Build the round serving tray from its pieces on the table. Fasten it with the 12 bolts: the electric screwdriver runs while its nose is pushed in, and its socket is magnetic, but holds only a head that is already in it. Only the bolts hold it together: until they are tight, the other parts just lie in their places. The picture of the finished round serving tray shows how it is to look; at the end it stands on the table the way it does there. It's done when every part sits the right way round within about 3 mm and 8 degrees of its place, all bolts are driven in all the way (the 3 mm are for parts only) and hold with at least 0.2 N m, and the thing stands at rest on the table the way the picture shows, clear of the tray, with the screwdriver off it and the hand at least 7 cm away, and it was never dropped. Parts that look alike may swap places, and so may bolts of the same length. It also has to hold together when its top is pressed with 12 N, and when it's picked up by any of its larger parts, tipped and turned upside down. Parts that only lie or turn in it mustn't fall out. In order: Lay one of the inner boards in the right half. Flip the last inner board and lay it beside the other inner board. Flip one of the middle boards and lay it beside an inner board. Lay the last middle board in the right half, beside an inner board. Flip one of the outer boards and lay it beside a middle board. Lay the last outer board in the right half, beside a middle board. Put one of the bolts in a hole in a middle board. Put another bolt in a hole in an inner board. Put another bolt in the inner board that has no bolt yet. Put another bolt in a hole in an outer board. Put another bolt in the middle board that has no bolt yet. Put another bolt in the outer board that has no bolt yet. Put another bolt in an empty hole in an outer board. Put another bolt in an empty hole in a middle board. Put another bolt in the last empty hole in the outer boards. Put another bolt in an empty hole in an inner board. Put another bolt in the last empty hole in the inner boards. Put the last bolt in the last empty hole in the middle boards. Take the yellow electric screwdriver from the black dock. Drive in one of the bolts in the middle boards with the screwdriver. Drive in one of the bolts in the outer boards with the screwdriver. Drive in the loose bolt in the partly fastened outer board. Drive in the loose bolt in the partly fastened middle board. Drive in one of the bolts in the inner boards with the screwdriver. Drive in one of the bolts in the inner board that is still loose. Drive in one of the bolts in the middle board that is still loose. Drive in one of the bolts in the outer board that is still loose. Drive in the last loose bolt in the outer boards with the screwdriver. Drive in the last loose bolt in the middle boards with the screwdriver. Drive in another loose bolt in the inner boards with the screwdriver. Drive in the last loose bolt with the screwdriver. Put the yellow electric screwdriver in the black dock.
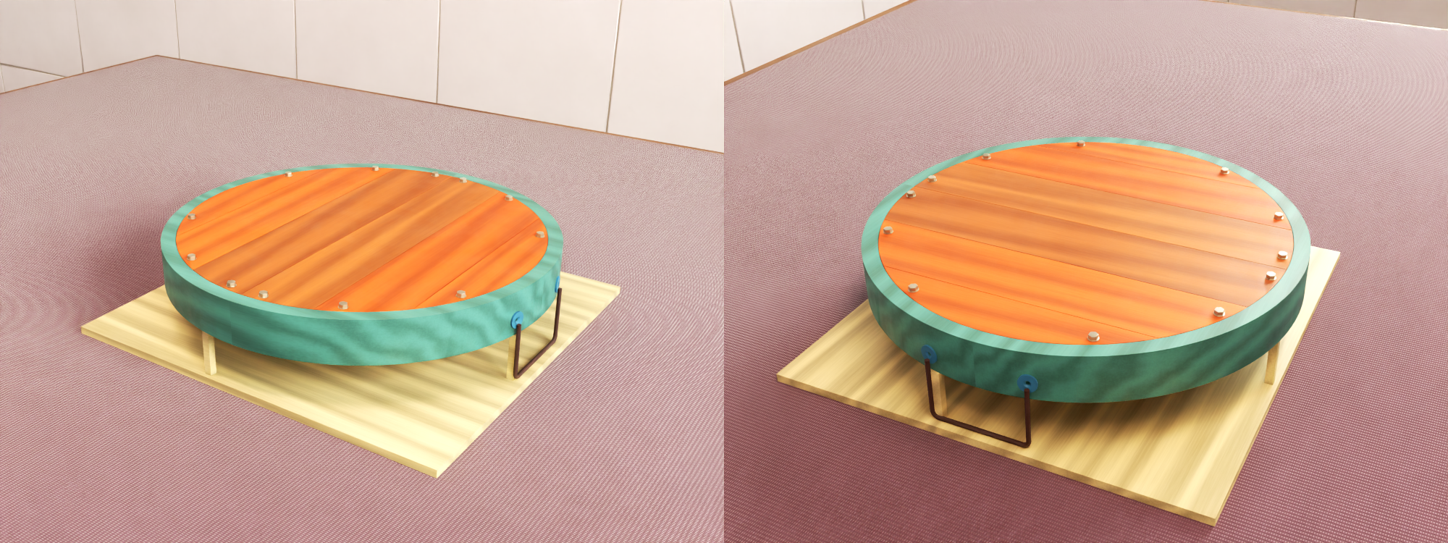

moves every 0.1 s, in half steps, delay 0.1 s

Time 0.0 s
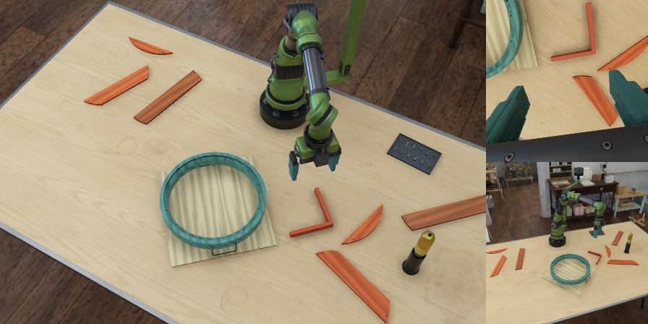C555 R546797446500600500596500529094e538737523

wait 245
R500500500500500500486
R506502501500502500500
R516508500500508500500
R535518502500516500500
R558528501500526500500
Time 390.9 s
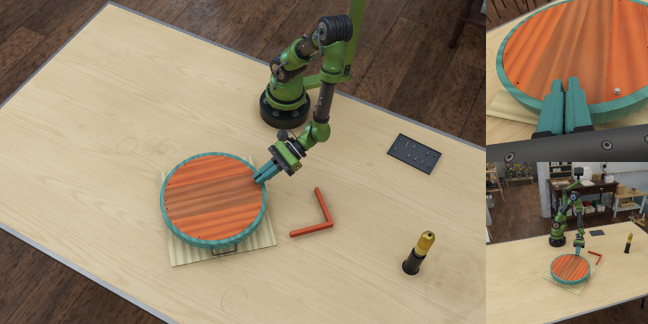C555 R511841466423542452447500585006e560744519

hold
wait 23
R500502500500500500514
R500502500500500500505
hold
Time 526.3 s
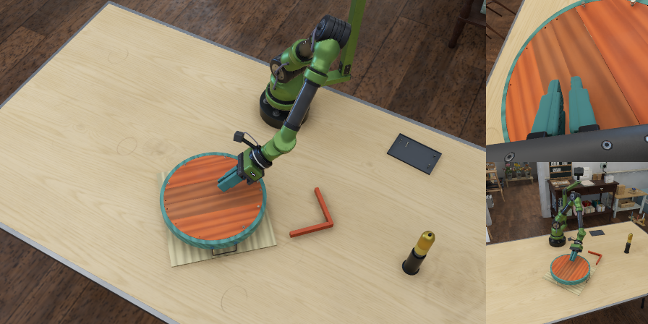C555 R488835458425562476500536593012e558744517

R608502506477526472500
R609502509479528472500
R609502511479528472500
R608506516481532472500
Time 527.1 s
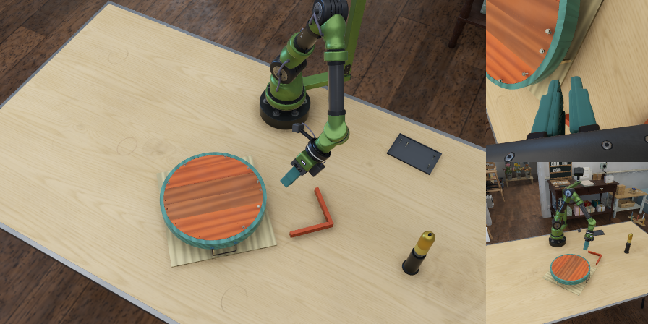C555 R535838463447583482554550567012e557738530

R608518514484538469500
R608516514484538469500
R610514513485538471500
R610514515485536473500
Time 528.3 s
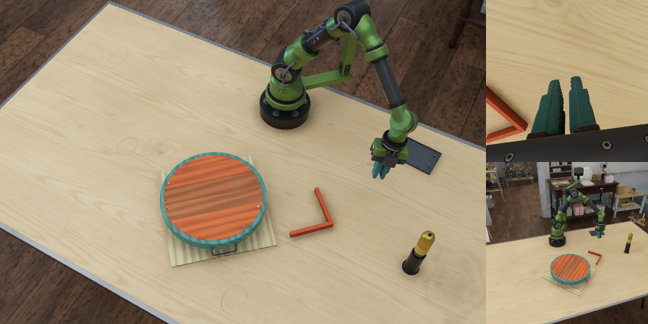C555 R607847477490599489599508488012e574745534

R602512532501532479500
R598512535504532481500e524516496
R596510541504530481500e518514498
R591508545504528481500e516512498
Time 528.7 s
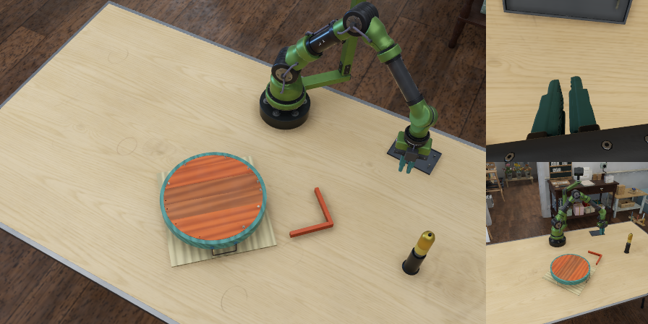C555 R628849485502600492594495465012e579748533

R587508546502526483500e516512498
R570506537503520487500
R549504524502514491500
R526502513501508494500
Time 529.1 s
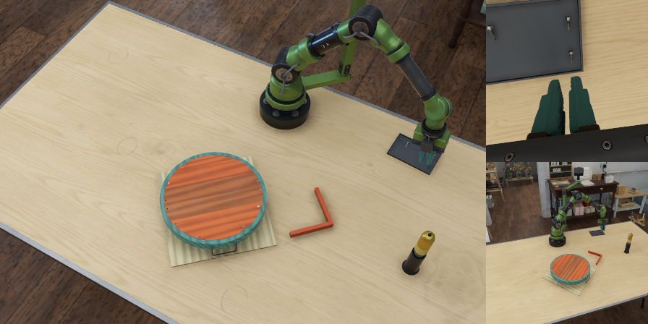C555 R642850492510599493587488452012e582751533

R509500504
hold
hold
hold
R500500500
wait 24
R502502501
R507510504
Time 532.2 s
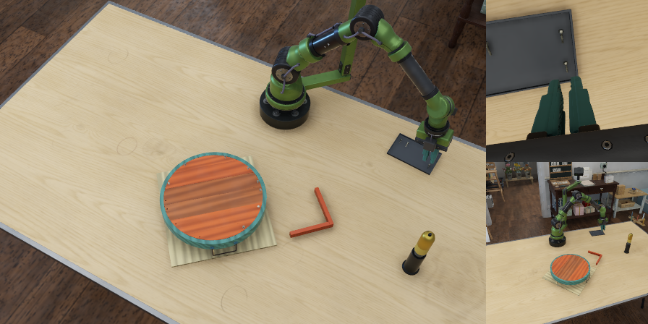C555 R644851494512599492585486450012e583751534

R512524509e510512489
R516540515
R518544516e519522485
R514538515
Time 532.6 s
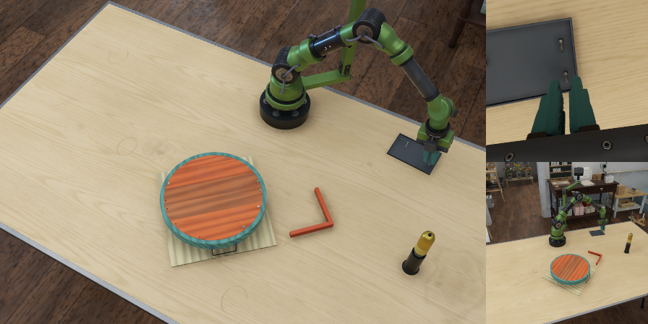C555 R647855495512599492585486450012e586754533

R508526506
R503516503
R502508500
R500506498
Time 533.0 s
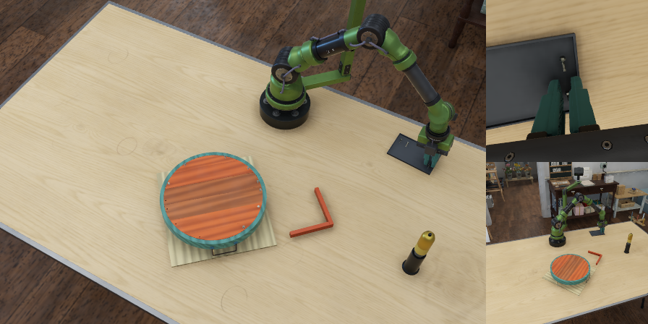C555 R649862497512599492585486450012e588757532

hold
R498502500
R498502500500500500488
hold
hold
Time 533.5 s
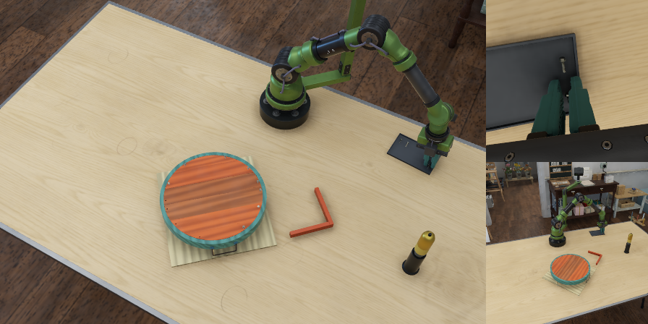C555 R649862497512599492585486450012e589757531

hold
hold
hold
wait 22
R500494500
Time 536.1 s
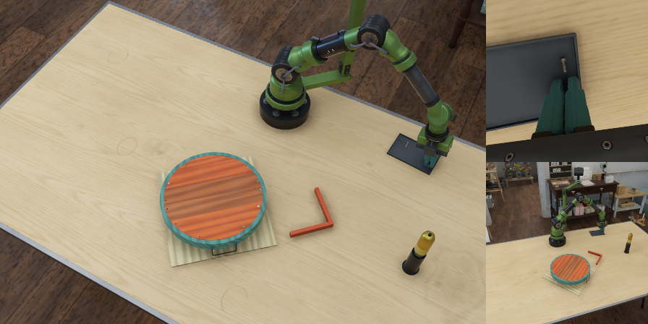C555 R649862497512599492585486450006e589757531

R500482500
R488476494500496502500
R472476486501492506500
R449482473502486510500
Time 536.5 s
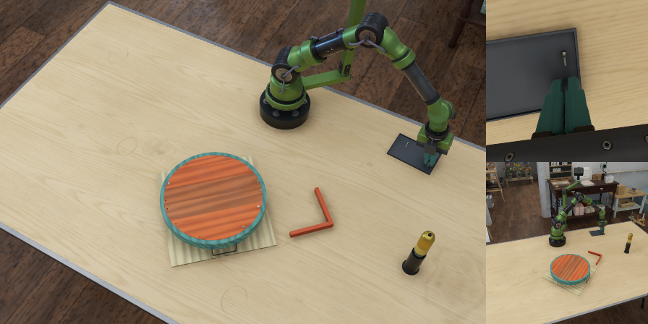C555 R646858496510599493587488452006e586754531

R425486460501480514500
R409488455504476518500
R404488457505474519500
R398488460505472521500
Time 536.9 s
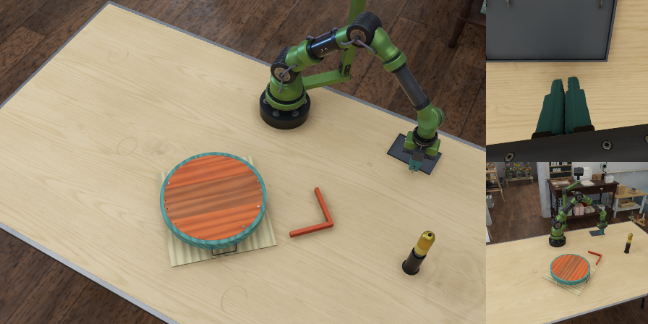C555 R628856487500600496595499467006e579751526

R397486464507472521500
R398484466509470521500
R398480468509470521500
R396482469511470522500
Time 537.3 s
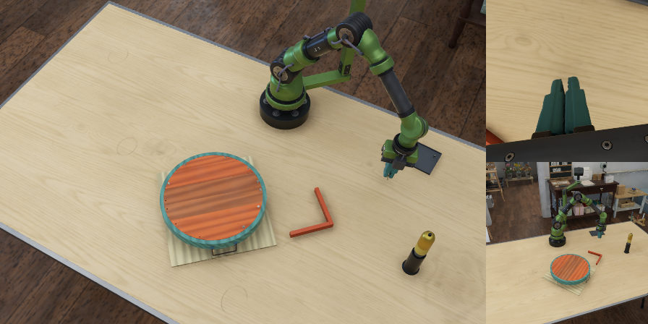C555 R609853480487599500598513486006e573748524

R394484469513468522500
R395484471516466523500
R397482471516466523500
R397480471518466523500
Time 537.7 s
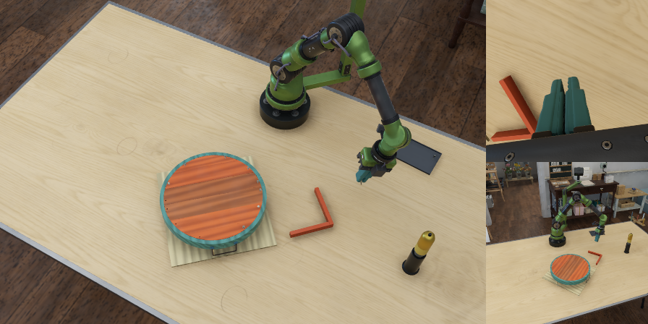C555 R586849474471596504595528512006e567746521

R397478471520466522500
R396478469522466524500
R395478465524466523500
R399478464526468523500
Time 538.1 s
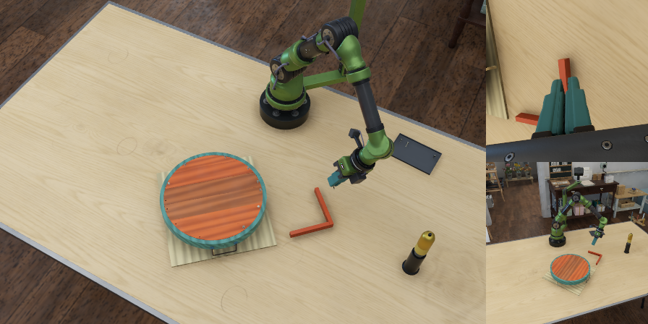C555 R561844466452587509581540543006e562746516

R401478462527468520500
R402480459527470520500
R404480457527472520500
R404480457527472518500
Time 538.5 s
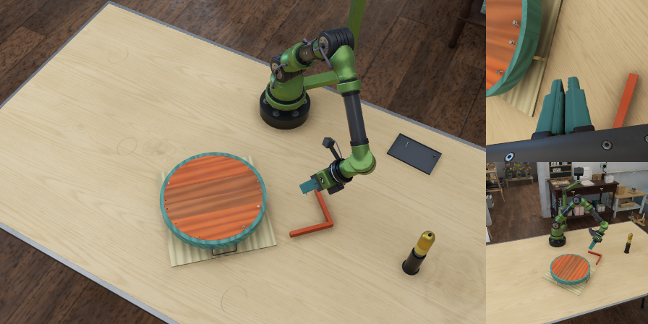C555 R540839457437577514563539567006e560749510

R402478457528474516500
R400480458528478516500
R402484457526480516500
R403490461526480514500
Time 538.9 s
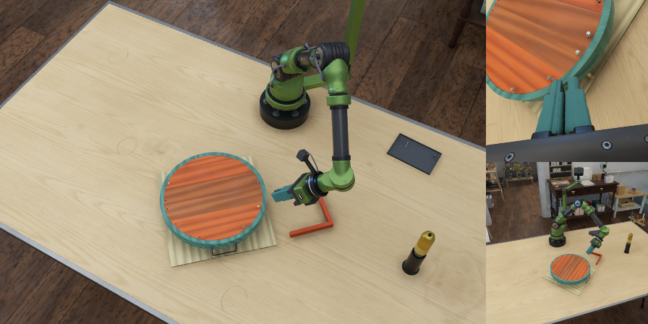C555 R519835448426565517546530583006e557754502

R401494464526480514500
R399496464526482513500
R397498464526484513500
R399500470527486512500
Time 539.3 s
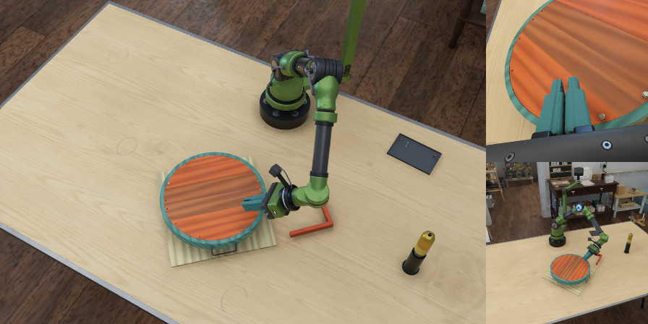C555 R500834441419556519534518592006e554759496

R399502474526486513500
R411502480523488511500
R428500484518490508500
R454500486512494506500
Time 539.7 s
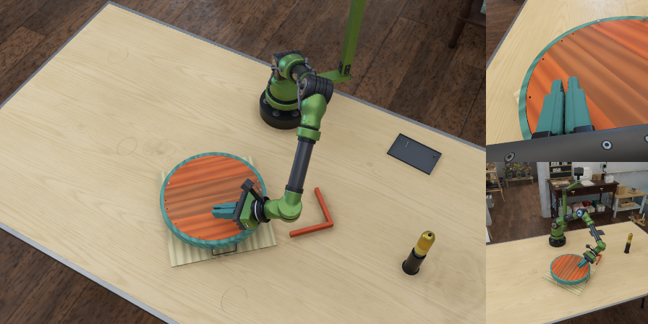C555 R479834436413544521524502597006e547768487

R476500493505496503500
R489500498
R494500501
R496500499
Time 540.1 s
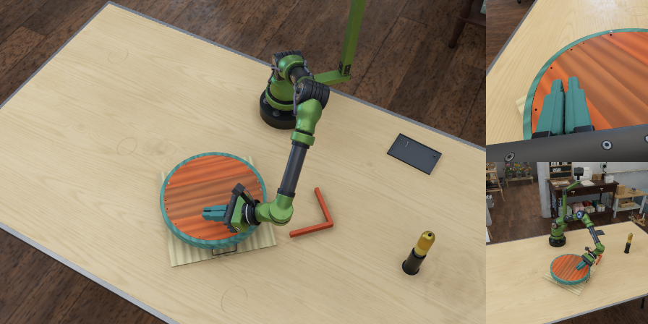C555 R475834435412542520522500597006e546769486

hold
R498500500
hold
R500500500
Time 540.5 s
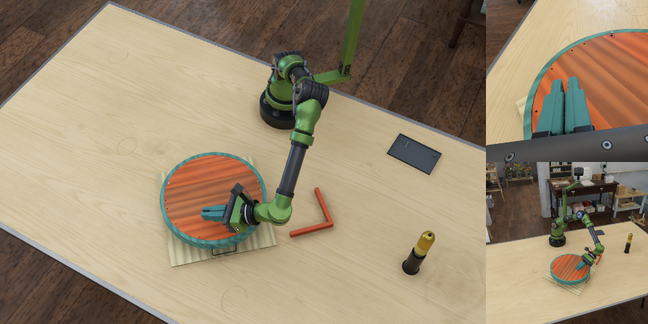C555 R475834435412542520522500597006e545769486

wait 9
R496502491
R493504477
R485508462
R480514449
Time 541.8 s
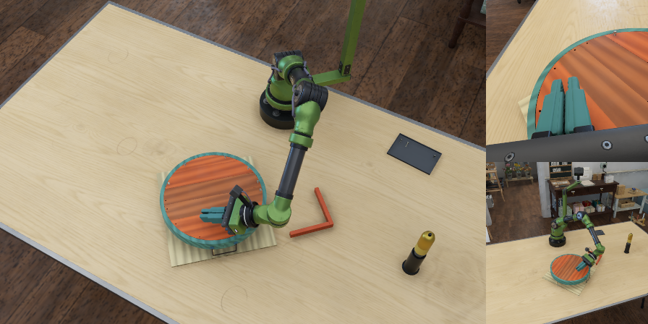C555 R474835432412542520523500597006e545771485

R481516453
R488518468
R496514482
R498510492
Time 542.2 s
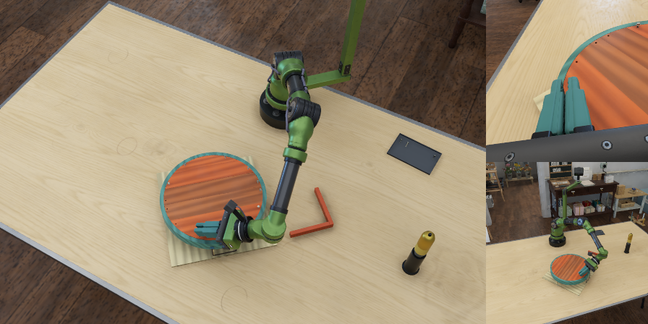C555 R471838423412542521523500597006e541781480

R500508498
R500506500
R500504500
R498502500
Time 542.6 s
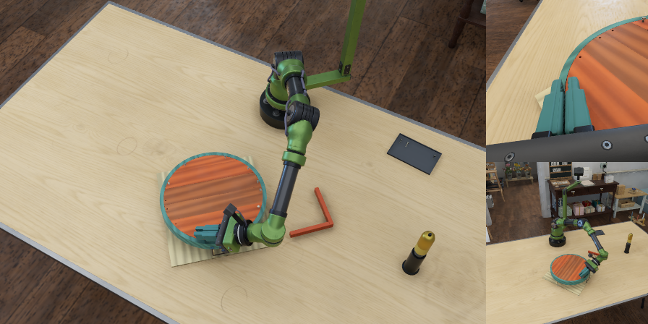C555 R470840422412542520522500597006e540783479

hold
R498504500
hold
hold
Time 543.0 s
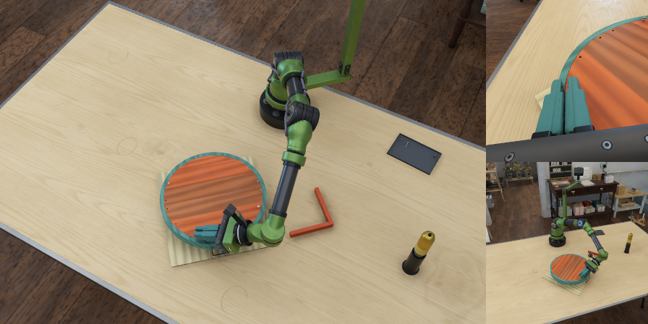C555 R470840423412542520522500597006e540783479

hold
hold
hold
hold
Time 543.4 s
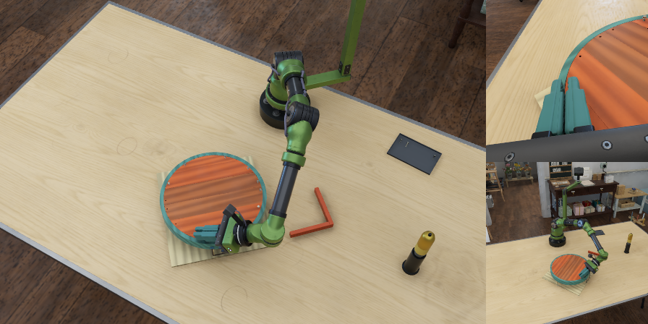C555 R470840422412542520522500597006e540783479

hold
hold
hold
hold
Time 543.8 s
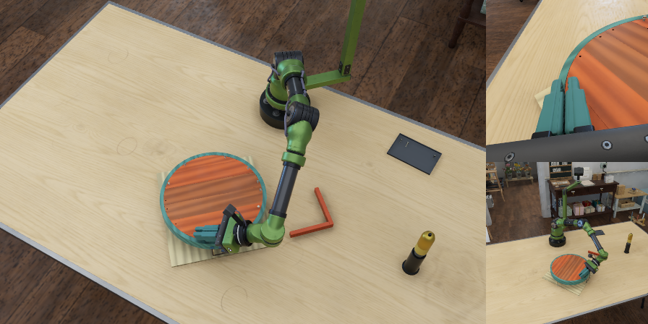C555 R470840422412542520522500597006e540783479

hold
hold
hold
hold
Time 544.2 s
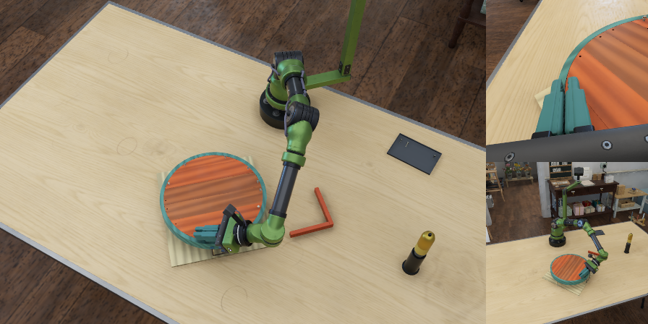C555 R470840422412542520522500597006e540783479

hold
hold
hold
hold
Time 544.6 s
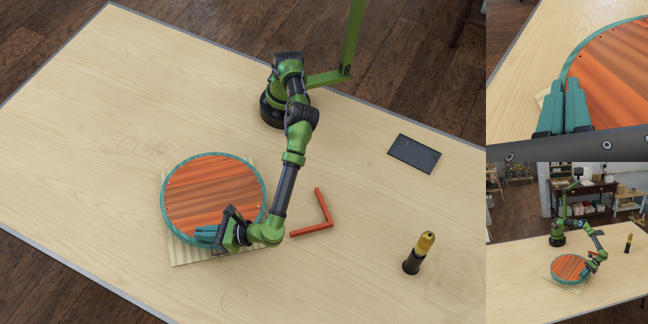C555 R470840422412542520522500597006e540783479

hold
hold
hold
hold
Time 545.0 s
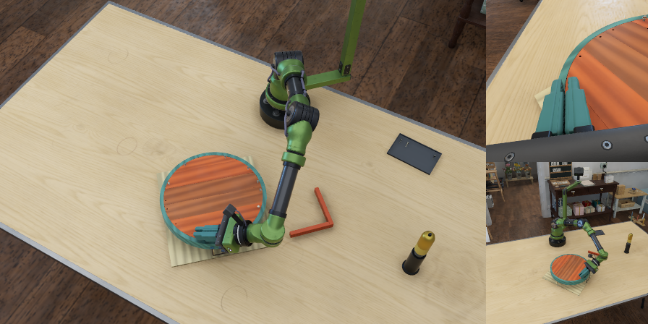C555 R470840422412542520522500597006e540783479

hold
hold
hold
hold
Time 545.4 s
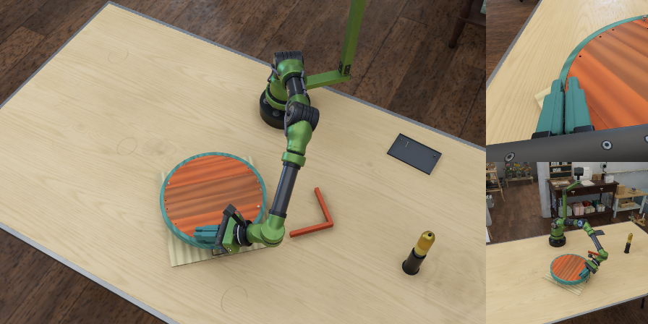C555 R470840422412542520522500597006e540783479

hold
hold
hold
hold
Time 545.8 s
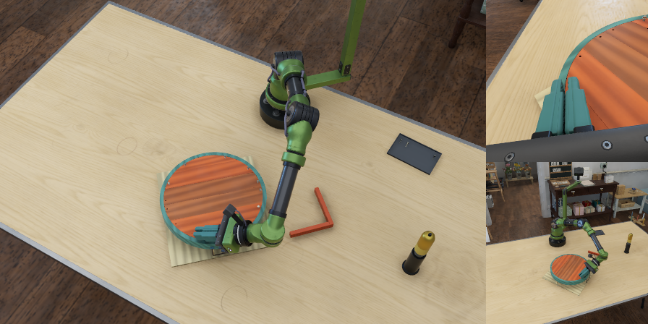C555 R470840422412542520522500597006e540783479

hold
hold
hold
hold
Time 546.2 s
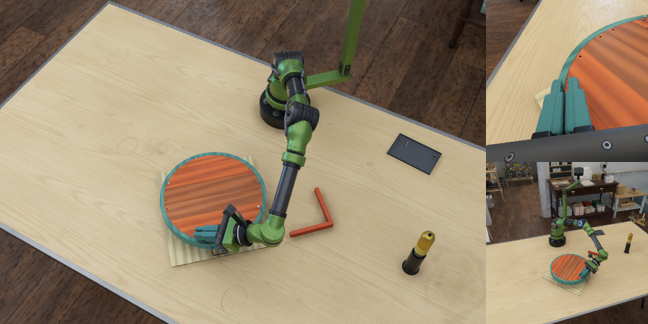C555 R470840422412542520522500597006e540783479

hold
hold
hold
hold
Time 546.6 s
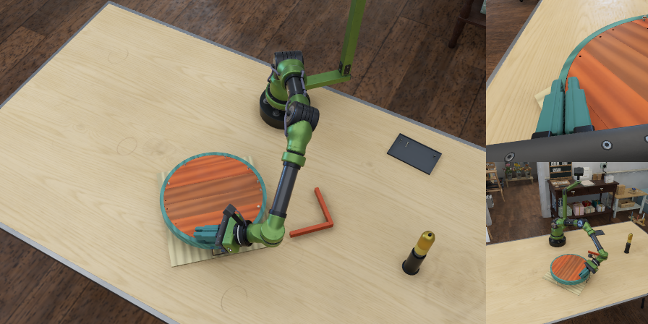C555 R470840422412542520522500597006e540783479

hold
hold
hold
hold
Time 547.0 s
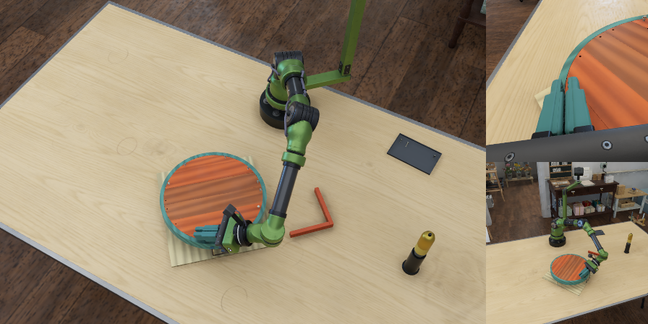C555 R470840422412542520522500597006e540783479

hold
hold
hold
hold
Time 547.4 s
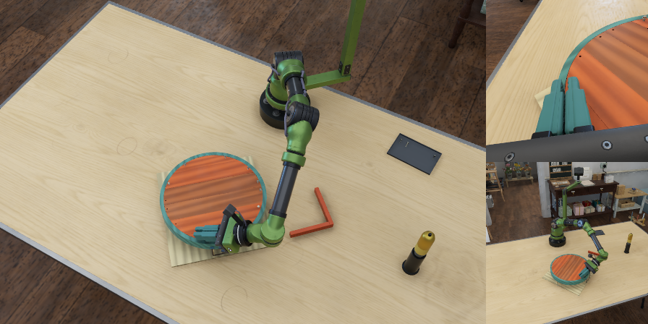C555 R470840422412542520522500597006e540783479

hold
hold
hold
hold
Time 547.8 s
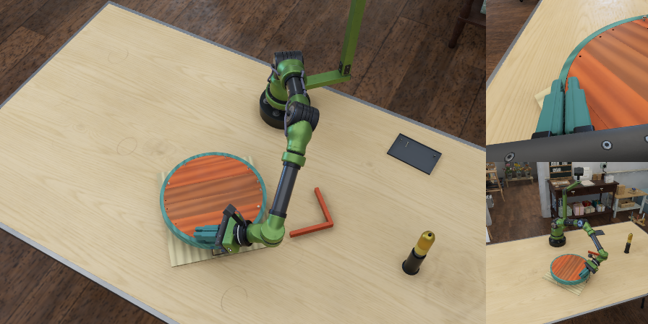C555 R470840422412542520522500597006e540783479

hold
hold
hold
hold
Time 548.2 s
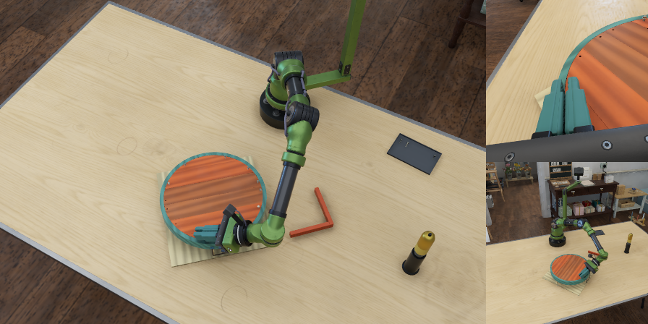C555 R470840422412542520522500597006e540783479

hold
hold
hold
hold
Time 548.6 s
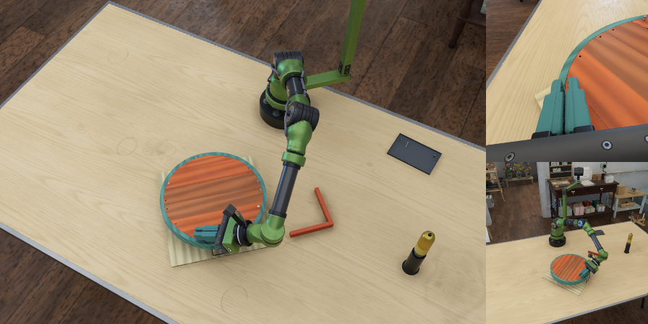C555 R470840422412542520522500597006e540783479

hold
hold
hold
hold
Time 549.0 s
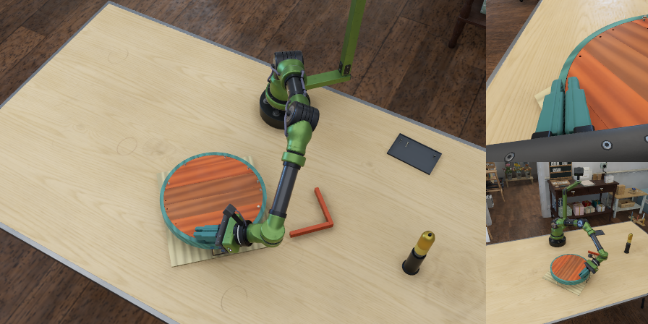C555 R470840422412542520522500597006e540783479

R500500500500500500514
R500500500500500500506
hold
hold
